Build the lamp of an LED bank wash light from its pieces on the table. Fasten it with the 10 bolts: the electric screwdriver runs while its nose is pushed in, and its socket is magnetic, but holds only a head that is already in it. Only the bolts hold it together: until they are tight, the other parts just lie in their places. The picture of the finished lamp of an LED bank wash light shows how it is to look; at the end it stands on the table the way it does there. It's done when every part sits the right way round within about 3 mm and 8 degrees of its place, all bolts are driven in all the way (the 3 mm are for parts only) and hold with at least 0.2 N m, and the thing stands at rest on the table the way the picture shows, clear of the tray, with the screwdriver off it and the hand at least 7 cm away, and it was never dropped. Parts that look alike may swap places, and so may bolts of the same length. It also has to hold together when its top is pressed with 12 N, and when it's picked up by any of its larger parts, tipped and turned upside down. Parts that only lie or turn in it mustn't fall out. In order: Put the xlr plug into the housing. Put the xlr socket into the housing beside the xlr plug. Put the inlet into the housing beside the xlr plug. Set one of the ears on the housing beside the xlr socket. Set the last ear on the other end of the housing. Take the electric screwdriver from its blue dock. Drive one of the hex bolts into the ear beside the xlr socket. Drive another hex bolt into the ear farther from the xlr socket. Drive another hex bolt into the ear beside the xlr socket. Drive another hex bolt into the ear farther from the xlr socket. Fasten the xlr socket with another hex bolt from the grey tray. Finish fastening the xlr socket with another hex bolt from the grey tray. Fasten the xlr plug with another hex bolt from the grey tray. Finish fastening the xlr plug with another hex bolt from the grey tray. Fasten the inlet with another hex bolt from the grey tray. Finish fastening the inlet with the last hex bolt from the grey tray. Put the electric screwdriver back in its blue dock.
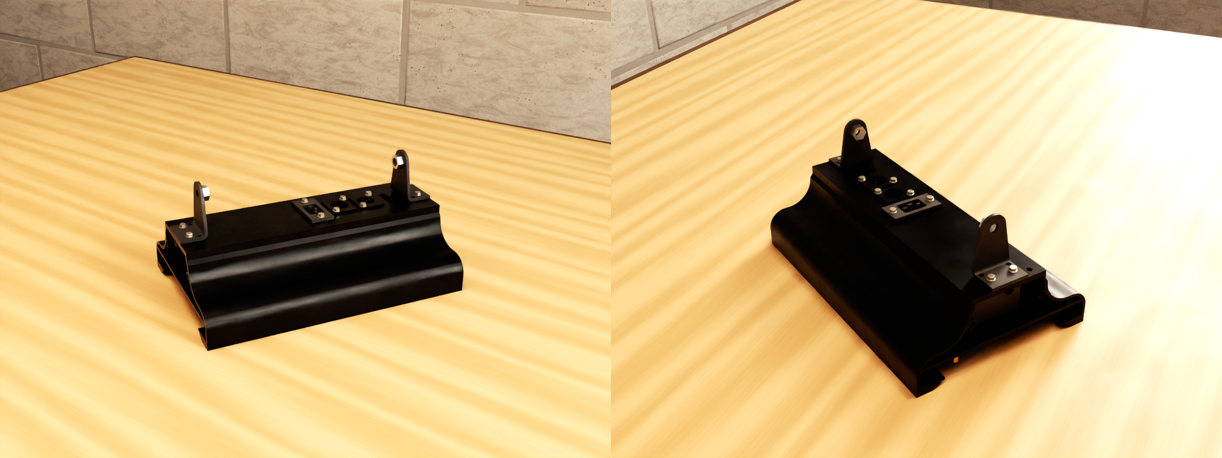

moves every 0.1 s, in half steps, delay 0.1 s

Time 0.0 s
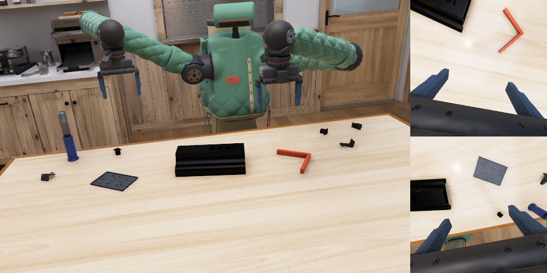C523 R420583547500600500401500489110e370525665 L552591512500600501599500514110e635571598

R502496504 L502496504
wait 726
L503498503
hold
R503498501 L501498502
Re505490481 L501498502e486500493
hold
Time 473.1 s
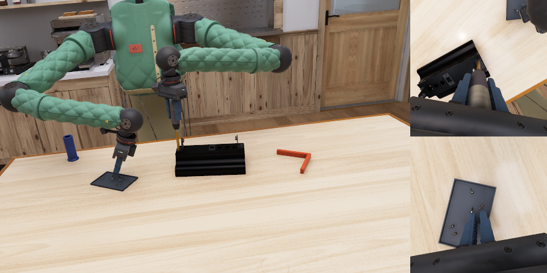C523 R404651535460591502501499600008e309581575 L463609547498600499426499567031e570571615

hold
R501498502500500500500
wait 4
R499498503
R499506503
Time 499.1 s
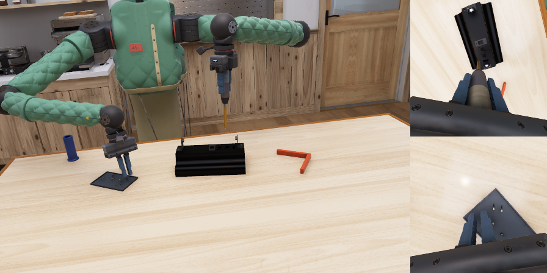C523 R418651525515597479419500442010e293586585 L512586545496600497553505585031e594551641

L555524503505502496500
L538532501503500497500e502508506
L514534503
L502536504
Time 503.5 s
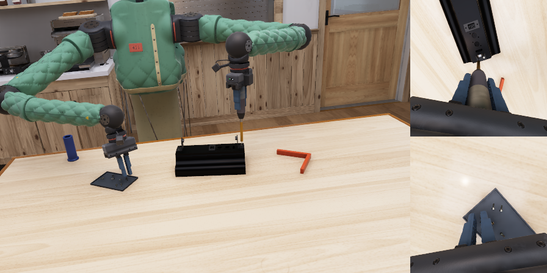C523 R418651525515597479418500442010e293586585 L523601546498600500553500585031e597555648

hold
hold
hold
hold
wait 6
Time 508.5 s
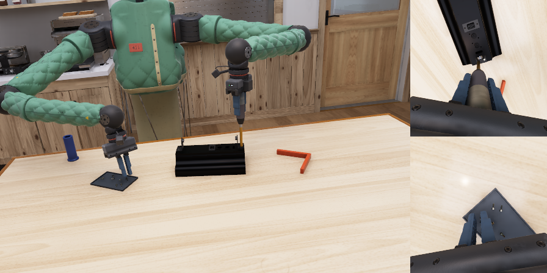C523 R418651525515597479418500442010e293586585 L522606546498600501553500585031e597557648

L498498501
hold
L497498503
L497504503
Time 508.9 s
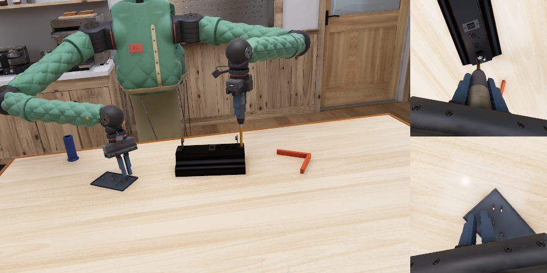C523 R418651525515597479419500442010e293587585 L522607546498600501553500585031e597562648

L497510503
L498512501
hold
hold
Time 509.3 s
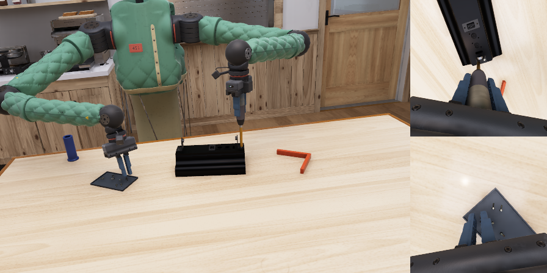C523 R418651525515597479418500442010e293587585 L522608546498600501553500585031e597563648

hold
L497506503
hold
hold
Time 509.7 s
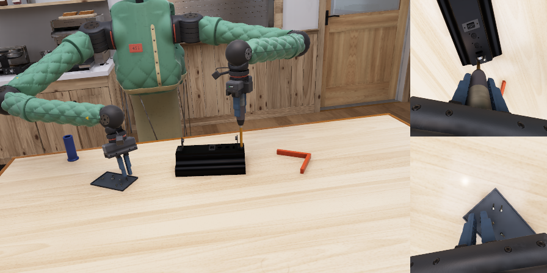C523 R418651525515597479419500442010e293587585 L522608546498600501553500585031e596563648

hold
Le491526489
hold
hold
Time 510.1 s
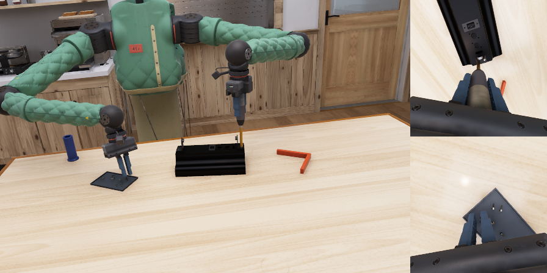C523 R418651525515597479418500442010e293587585 L522608546498600501553500585031e596564648

hold
L497506503
hold
hold
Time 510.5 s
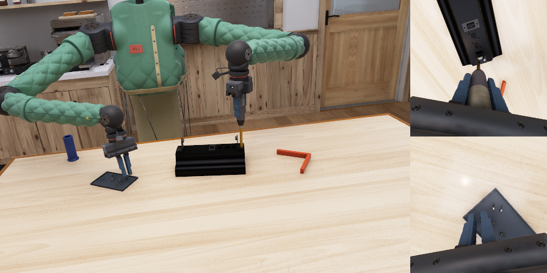C523 R418651525515597479419500442010e293587585 L522608546498600500553500585031e596565648

hold
hold
L496506502
hold
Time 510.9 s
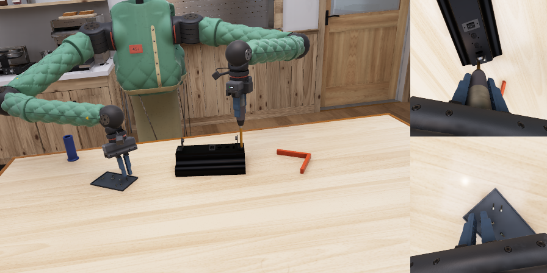C523 R418651525515597479418500442010e293587585 L522608546498600501553500585031e596565648

hold
hold
hold
L499506503
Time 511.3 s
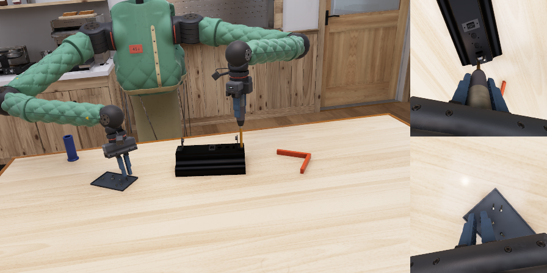C523 R418651525515597479419500442010e293587585 L522608546499600501553500585031e596565648

hold
hold
hold
hold
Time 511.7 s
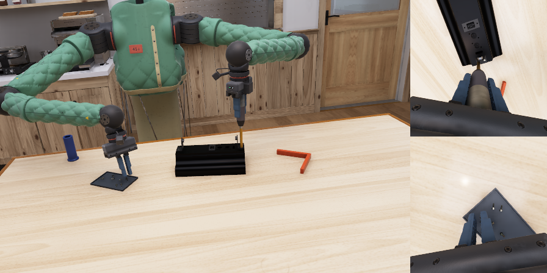C523 R418651525515597479418500442010e293587585 L523608546498600501553500585031e596565648

hold
L497506503
hold
hold
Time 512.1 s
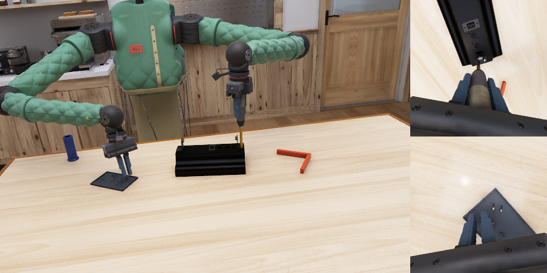C523 R418651525515597479418500442010e293587585 L522609546498600501553500585031e596566648

hold
hold
hold
hold
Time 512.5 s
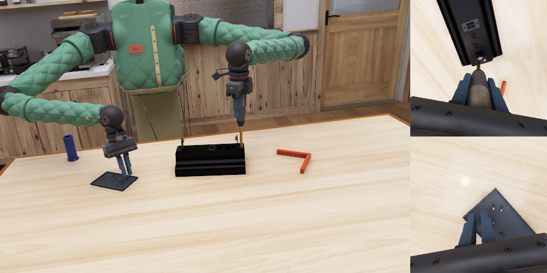C523 R418651525515597479419500442010e293587585 L522609546498600501553501585031e596566648

hold
hold
hold
hold
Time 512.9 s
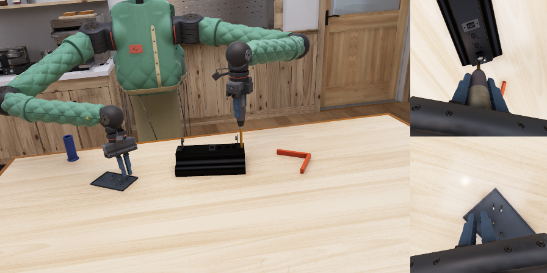C523 R418651525515597479418500442010e293587585 L522609546498600501553501585031e596566648

hold
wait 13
R498502501
R494512502499504498500
R493518505499506498500
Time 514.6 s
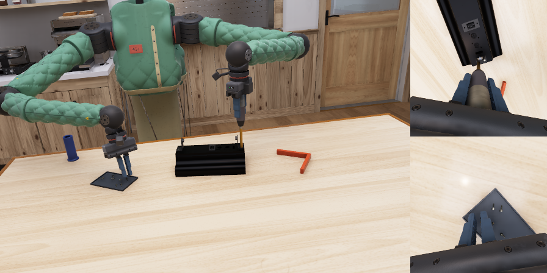C523 R418652524515597479418500442010e293587585 L522609546498600501553501585031e596566648

R495520504500504500500 L496506502
R498516501
R500510500
R499506503
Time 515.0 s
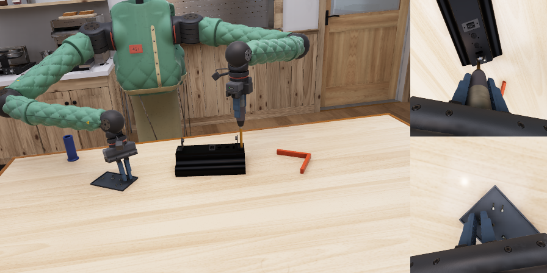C523 R417656525514597479417500444010e293590586 L522609546498600501553500585031e596566648

R499504503
hold
R498502501
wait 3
Re513554521
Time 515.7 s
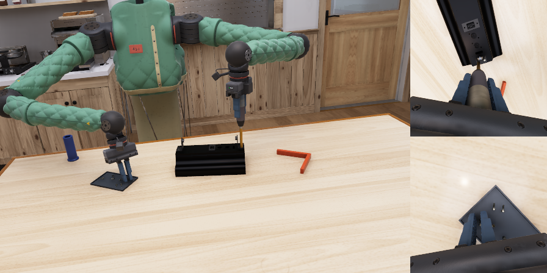C523 R418657525515597479417500444010e293590586 L522609546498600501553500585031e596566648

hold
R497502503
hold
hold
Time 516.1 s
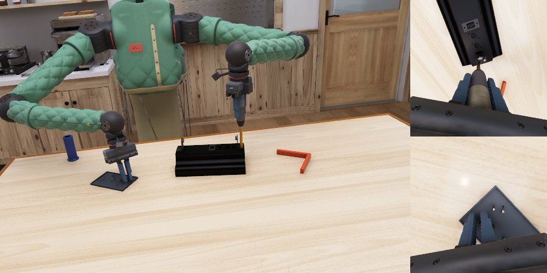C523 R418657525515597478417500444010e294596589 L522609546498600501553500585031e596565648

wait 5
R497502503500500500490
hold
hold
hold
R498500501
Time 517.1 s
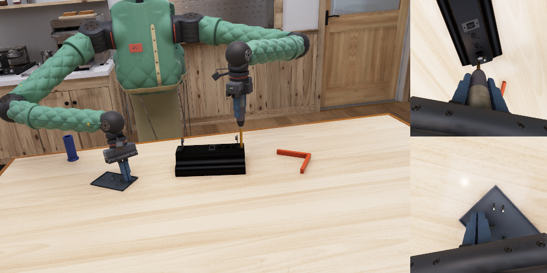C523 R418657525515596478417500444001e293597589 L522609546498600501553500585031e596565648

R498496501 L497502503
R498488501 L497494503
R498476501 L497486503
R499470503 L497478503
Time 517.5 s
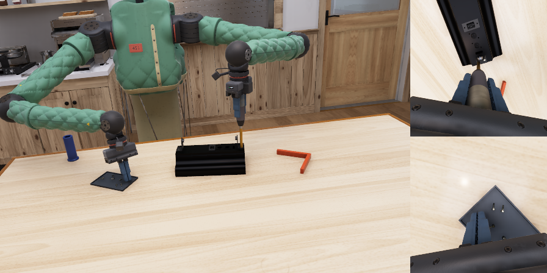C523 R417656525515597479417500444002e293596589 L522608546498600501553500585031e596565648

R499474503 L497462503
R497482503 L498452505
R496488502 L497458503
L498472501
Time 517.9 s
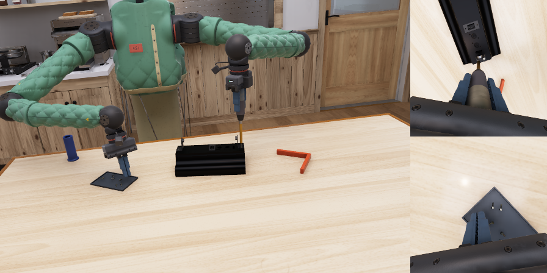C523 R418651525515597479417500444002e293594589 L522602546498600501553500585031e596562648

hold
L498492501
hold
hold
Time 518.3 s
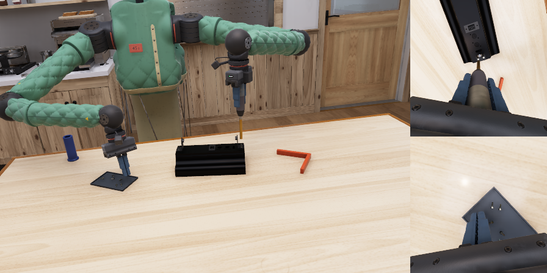C523 R418651525515597479417500444002e293594588 L523599546498600501553500585031e596562647

hold
hold
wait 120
R496498502502504499500 L499492503
R494498502505510496500 L499484503
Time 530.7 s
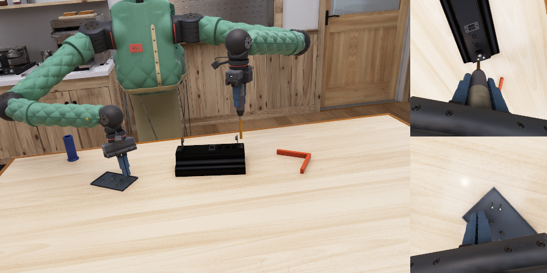C523 R418651525515597479417500444002e293594588 L522599546498600501553500585031e596561647

R490496502511520491500 L496474502
R484494504518536486500 L493460503
R483496505523544482500 L484452503498502501500
R480494504527550482500e494518511 L463452500497504503500
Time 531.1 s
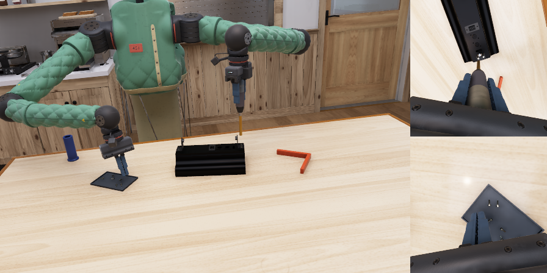C523 R415651525517597484409510459002e291596590 L522594546498600501553500585031e596560647

R480492504528550484500 L443460498496506506500
R481490501529550486500 L425466497493508509500
R481492501531550487500 L414468497492510512500
R479492502532550489500 L411470501494510511500
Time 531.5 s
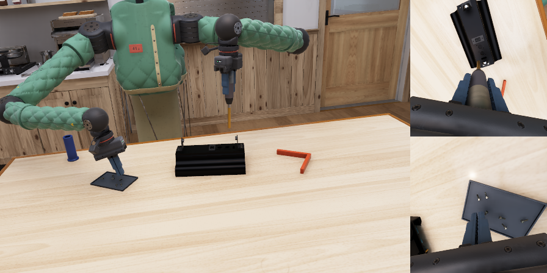C523 R411650525526597496403526500002e288600594 L511586545493600497557506582031e593559641

R479490502533550490500 L411474501493510509500
R479490502536550493500e502508504 L409482500491510510500
R480492504535548496500 L410494499491510510500
R479490502535548496500 L410504499489510511500
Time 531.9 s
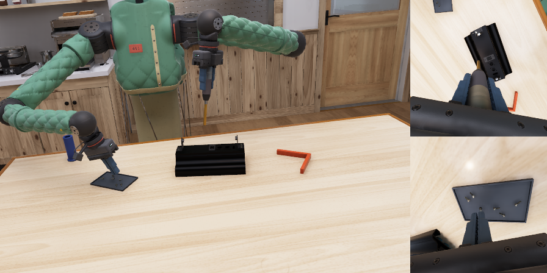C523 R407649526534594510414527543002e287602597 L491581545485599493562515577031e587561633

R480492504538548497500 L410510499489510511500
R479490502537546500500 L410508497491510510500e462522457
R484492503533538501500 L411508494491510510500
R487492501525528502500 L409512495489510511500
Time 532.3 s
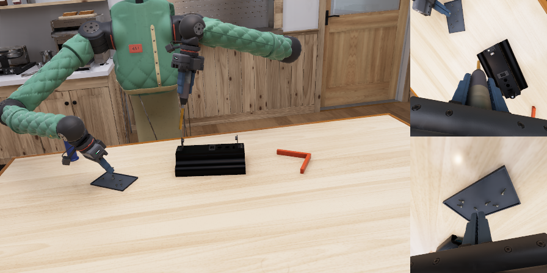C523 R402648527541589522436511576002e285604599 L472584544477597487566525570031e581565625

R494492502516516502500 L411518494489510511500
L412524498489510511500
L419528499489510509500
L426536501489510509500
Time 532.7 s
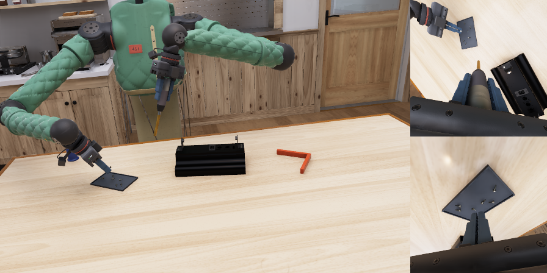C523 R400647527543586528447499585002e285605599 L452589542468593482569535563031e572571617

R501496502500502500500 L430542499489508509500
L432544498489508509500
L431546501489510509500
L435544499491508508500
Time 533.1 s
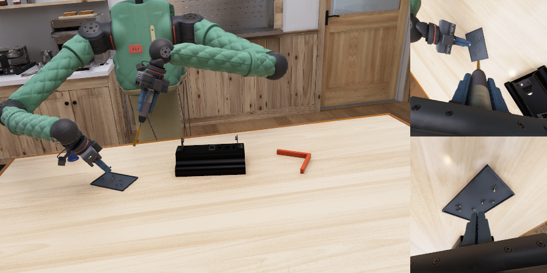C523 R400647527544586527448499585002e285605599 L435598541461589477571545555031e564579612

L439544500491508508500
L452538499492506506500
L469530498
R501496502 L484520498
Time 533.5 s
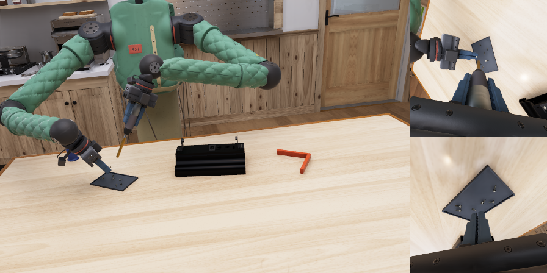C523 R400647527544586527448499585002e285605599 L422608541455585474571552547031e557587610

L494510500
L499502503499500503500
hold
hold
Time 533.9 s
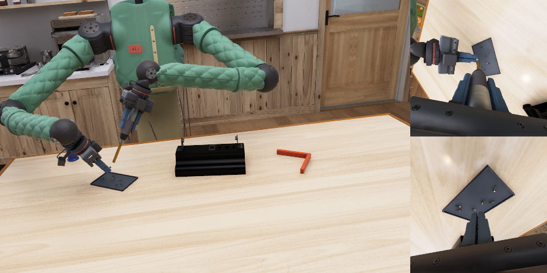C523 R400647527544586527448499585002e285605599 L419612540454585474571553547031e555590609

L503494501
hold
hold
hold
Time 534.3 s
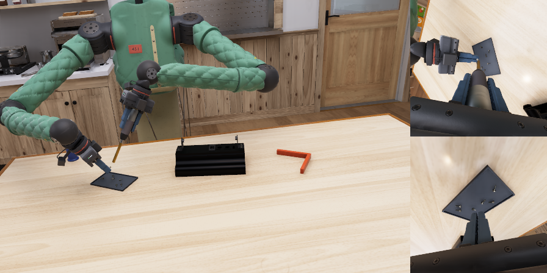C523 R400647527544586527448499585002e285605599 L419612540454585474571553547031e555590609

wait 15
L490496498502502495500
L476500489505504487500
L473502488503504488500
L484504494500504494500
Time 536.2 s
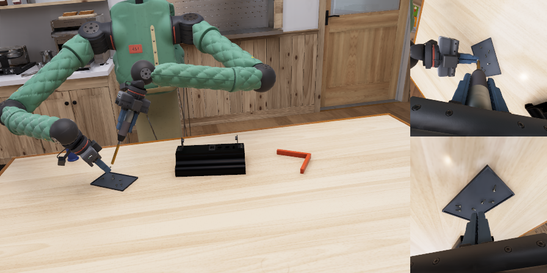C523 R400647527544586527448499585002e285605599 L416613538459588477575547547031e551588606

L497502499497504499500
R503494503 L501502502497504499500
hold
L499498503500502500500
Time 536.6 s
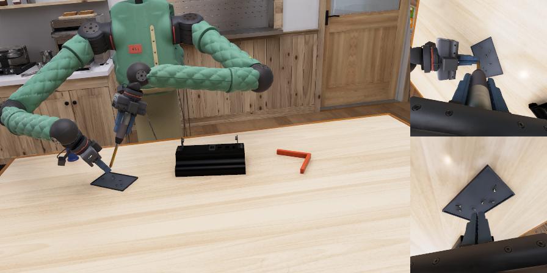C523 R400647527544586527448499585002e285605599 L415614537460589477577546544031e549587604

hold
hold
L502494504
hold
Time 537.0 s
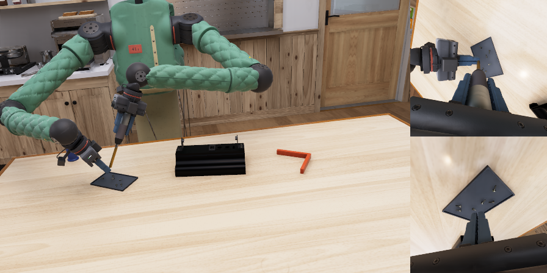C523 R400647527544586527448499585002e285605599 L414615537460589477577546544031e548587603

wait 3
L503496503
hold
L504496505
L500496506
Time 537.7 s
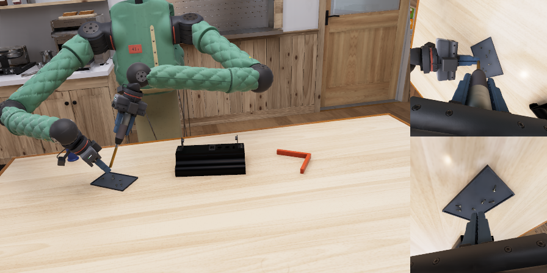C523 R400647527544586527448499585002e285605599 L414615537460589477577546544031e549588604

L499498503503498501500
L497496499506490504500
L499498498503494503500
L504498498496506500500
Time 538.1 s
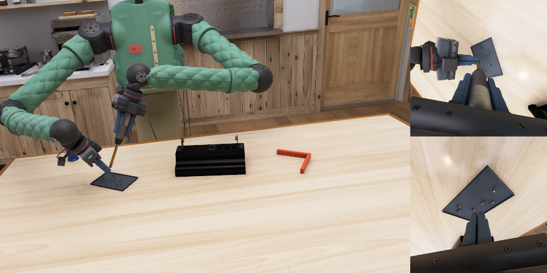C523 R400647527544586527448499585002e285605599 L414615537460589477575546547031e548588604

L505498502493516499500
L504498505491518495500
L502498506495508498500
L500498504503492501500
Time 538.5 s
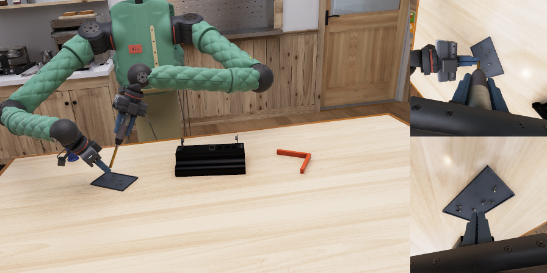C523 R400647527544586527448499585002e285605599 L415615537459588477580547538031e549587604

L499496503508484503500
L498496501510480504500
L501498502509484505500
hold
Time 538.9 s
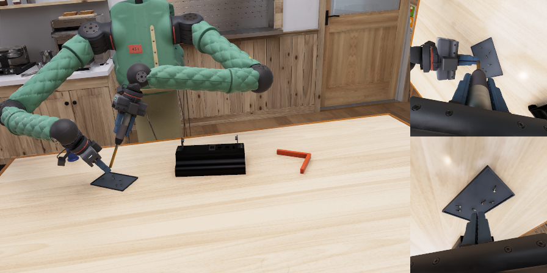C523 R400647527544586527448499585001e285605599 L414615537460589477574546548031e548588604

hold
L501496502
hold
Le496492495
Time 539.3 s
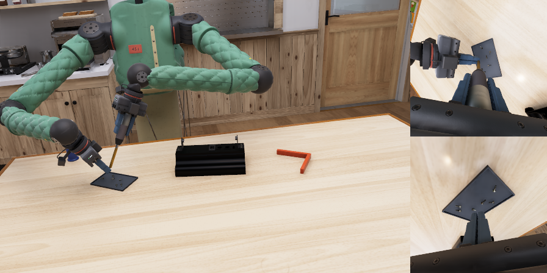C523 R400647527543586527448499585001e285605599 L414615537459588477572547551031e548589604

hold
hold
hold
hold
